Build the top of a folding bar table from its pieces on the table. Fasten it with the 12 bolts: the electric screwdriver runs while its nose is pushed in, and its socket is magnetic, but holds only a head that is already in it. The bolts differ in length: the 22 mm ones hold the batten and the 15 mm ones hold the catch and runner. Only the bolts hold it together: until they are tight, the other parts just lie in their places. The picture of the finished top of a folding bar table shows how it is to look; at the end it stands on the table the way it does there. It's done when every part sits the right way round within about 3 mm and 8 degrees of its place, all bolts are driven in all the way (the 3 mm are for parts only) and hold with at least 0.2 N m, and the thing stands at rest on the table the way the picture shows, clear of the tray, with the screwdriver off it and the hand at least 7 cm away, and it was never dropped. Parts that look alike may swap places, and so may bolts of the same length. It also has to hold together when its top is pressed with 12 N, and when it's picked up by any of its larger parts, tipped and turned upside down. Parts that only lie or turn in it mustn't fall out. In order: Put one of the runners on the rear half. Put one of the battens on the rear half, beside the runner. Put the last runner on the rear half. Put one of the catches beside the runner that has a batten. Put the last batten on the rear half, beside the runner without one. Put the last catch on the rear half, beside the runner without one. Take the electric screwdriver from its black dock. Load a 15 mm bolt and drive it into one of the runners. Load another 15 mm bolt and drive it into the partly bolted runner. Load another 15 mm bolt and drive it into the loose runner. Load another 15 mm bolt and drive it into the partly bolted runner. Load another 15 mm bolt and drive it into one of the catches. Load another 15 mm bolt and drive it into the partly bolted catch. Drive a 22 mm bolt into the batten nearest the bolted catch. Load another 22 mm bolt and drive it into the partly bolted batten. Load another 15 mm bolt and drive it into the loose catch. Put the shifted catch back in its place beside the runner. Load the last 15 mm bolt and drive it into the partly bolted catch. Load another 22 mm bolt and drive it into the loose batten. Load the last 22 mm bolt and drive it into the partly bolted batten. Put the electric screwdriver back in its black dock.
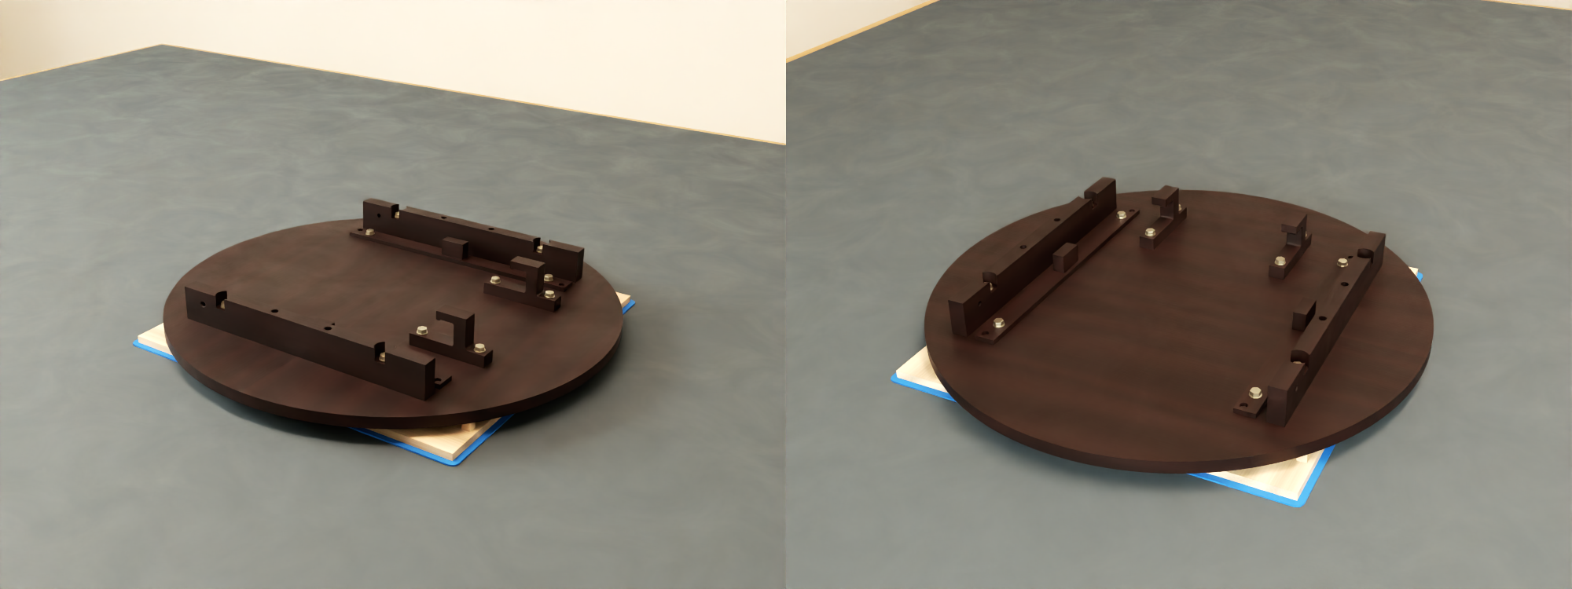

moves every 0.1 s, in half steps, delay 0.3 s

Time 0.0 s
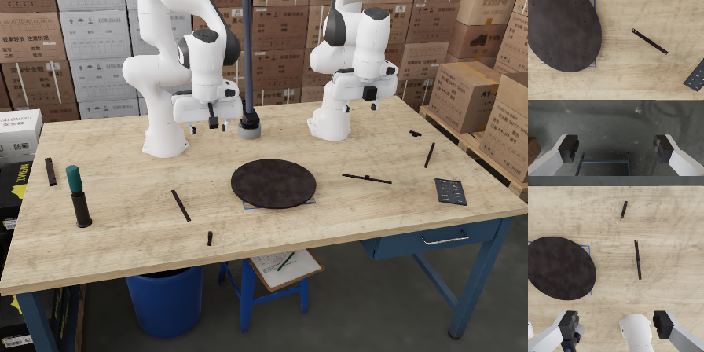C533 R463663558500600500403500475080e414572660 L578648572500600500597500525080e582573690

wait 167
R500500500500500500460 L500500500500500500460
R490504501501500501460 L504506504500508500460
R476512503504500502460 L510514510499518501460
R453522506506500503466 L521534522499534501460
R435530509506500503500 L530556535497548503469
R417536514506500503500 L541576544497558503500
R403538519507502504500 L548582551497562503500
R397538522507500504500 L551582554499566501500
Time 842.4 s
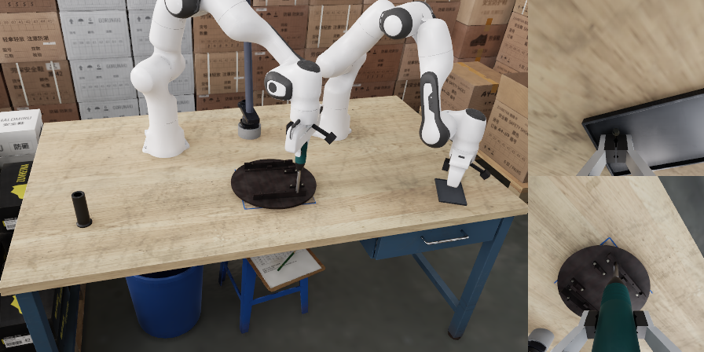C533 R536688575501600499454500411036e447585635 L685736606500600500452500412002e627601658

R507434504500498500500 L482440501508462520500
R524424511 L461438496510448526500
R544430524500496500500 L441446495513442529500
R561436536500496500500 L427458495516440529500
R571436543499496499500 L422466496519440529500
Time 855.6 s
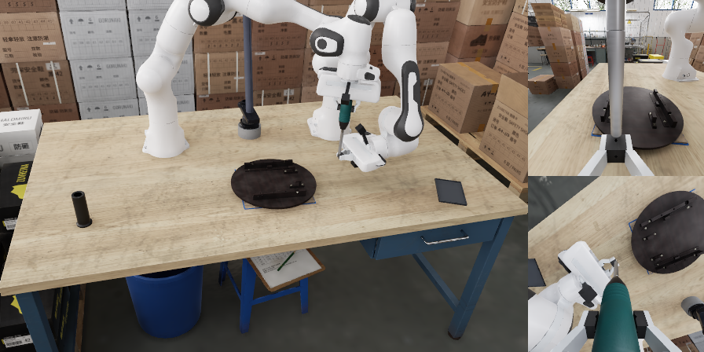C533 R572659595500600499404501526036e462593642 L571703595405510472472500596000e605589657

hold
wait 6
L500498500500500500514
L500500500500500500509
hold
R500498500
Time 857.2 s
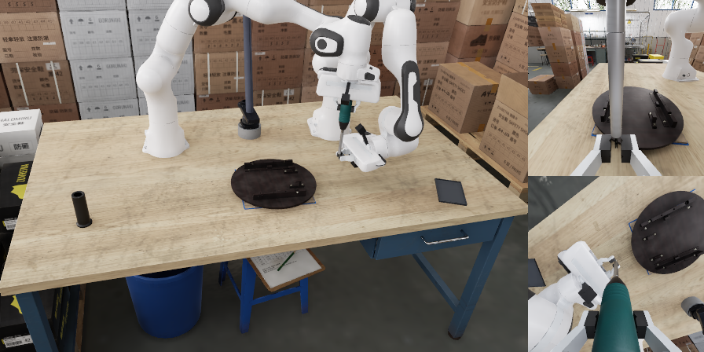C533 R572659595500600498403501526036e462593642 L571703595405510472472500596010e605589657

R461508479507476499500 L547478535
R437512471511466498500 L545468543
R418514459510456496500 L536470538
R410514453510452496500 L523478528
R407514456507450496500 L512488516
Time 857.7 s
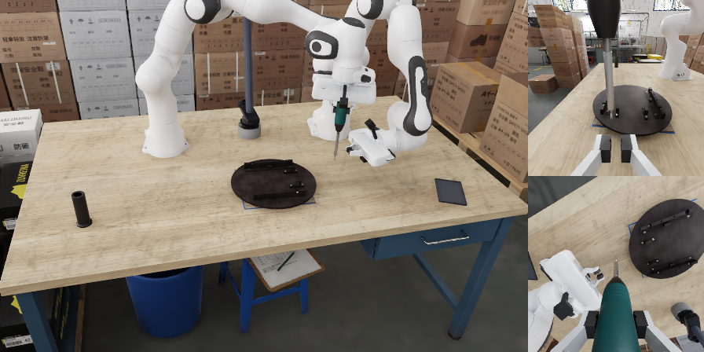C533 R568660593501600501401501516036e459591641 L580700600405510472471500596010e607587660

R405510460506448495500 L508494509
R404504464503446494500 L504496504
R402504466499448496500
R401506467494448497500 L500500500
R401506464494446497500
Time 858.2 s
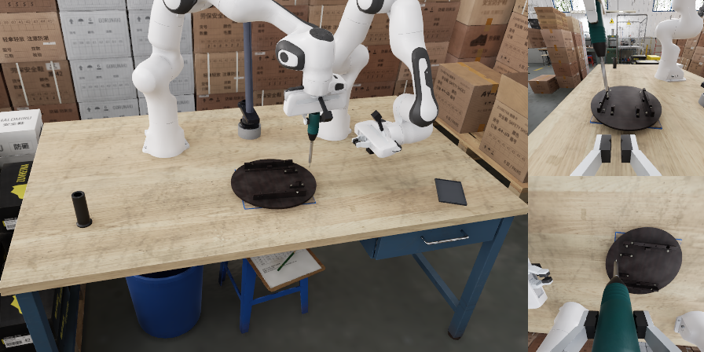C533 R542664581504599510406507467036e445582639 L586695606405510472472500596010e607584667

R399510466492446497500
R398516467489448500500
R416530477487452501500
R444546490489460502500
R472552496491474503500
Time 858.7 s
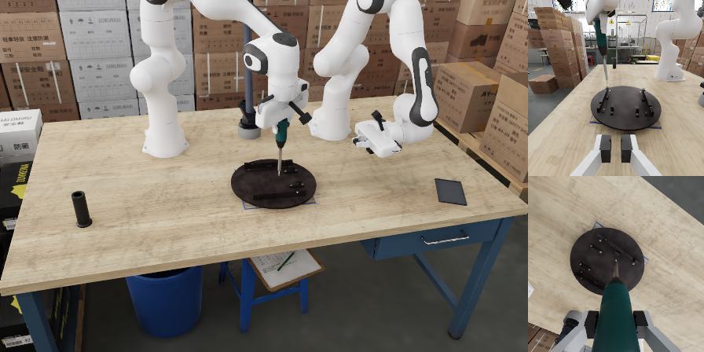C533 R516667572503600506433507426036e429576641 L586695606405510472472500596010e607584667

R489546497
R499532499500498500500
R501518499
R500508500
hold
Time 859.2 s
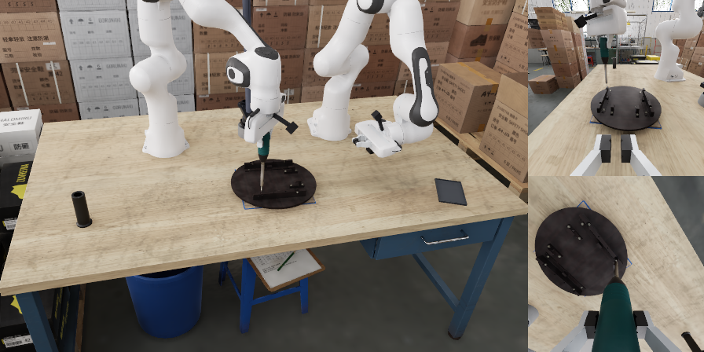C533 R505678569501600499454500411036e425575642 L586695606405510472472500596010e607584667

hold
hold
hold
hold
hold
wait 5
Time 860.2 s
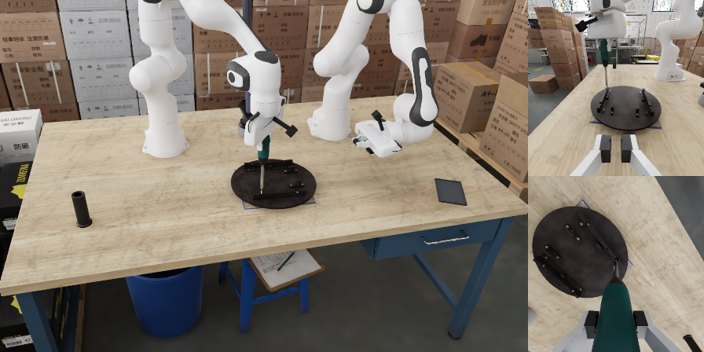C533 R505680569502600500454500411036e426575641 L586695606405510472472500596010e607584667

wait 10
R501500499
R502504496
R502506496
R501504499
R501502501
hold
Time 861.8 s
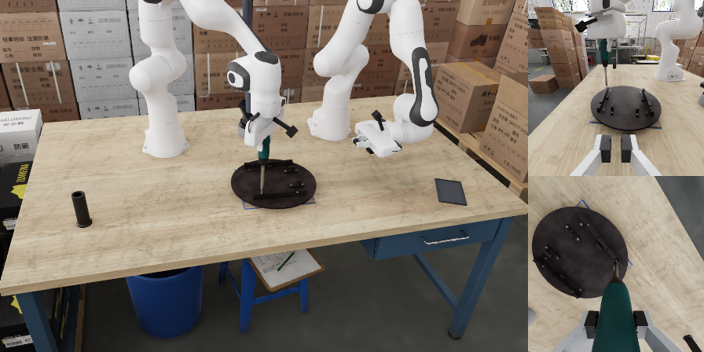C533 R506681569502600500454500411036e426575640 L586695606405510472472500596010e607584667

R500500500
R499500499
hold
hold
hold
